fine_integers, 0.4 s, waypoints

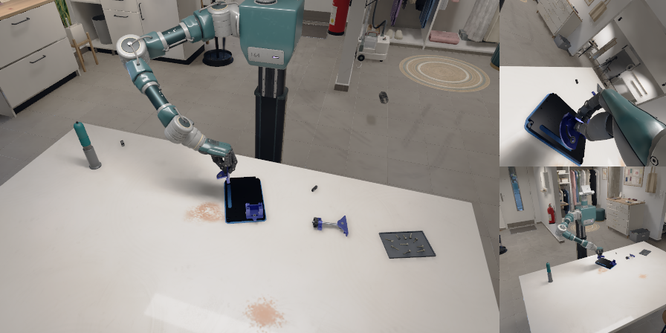R 437 -25 121, 10 30 -95, -40 89 23, 0, tips 15 40 124, 24 54 126, 7 54 125, -11 43 56, -22 42 51. Base. Camera 1220 302 886, -71 -22 -66, -30 95 0
43710,-2522,12143,-5842,28916,4078,0,1515,4008,12439,2364,5384,12555,672,5390,12543,-1054,4261,5594,-2157,4153,5095,0,0,0

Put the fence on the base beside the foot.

43644,-1016,11880,-10245,27361,3354,0,1633,5084,12061,2241,4897,12350,569,4840,12274,-1076,4289,5557,-2093,4067,5160,-1,-3,-4
